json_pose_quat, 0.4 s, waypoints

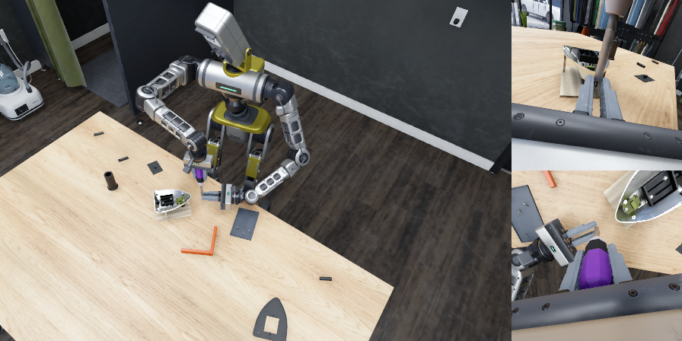R 452 17 969, -1 1 -100, 17 -98 -1, 32. L 449 27 833, 34 -94 0, -94 -34 0, 11. Base. Camera 1345 524 2222, -62 -19 -76, -35 94 5
{"right": {"position": [0.452, 0.017, 0.969], "rotation": [0.003, -0.996, -0.087, 0.003], "gripper": 0.032}, "left": {"position": [0.449, 0.027, 0.833], "rotation": [0.405, 0.578, -0.404, 0.581], "gripper": 0.011}, "base": [0.000, 0.000, 0.000]}

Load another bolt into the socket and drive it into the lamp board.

{"right": {"position": [0.452, 0.017, 0.982], "rotation": [0.004, -0.996, -0.090, 0.003], "gripper": 0.022}, "left": {"position": [0.448, 0.030, 0.832], "rotation": [0.405, 0.580, -0.406, 0.578], "gripper": 0.010}}
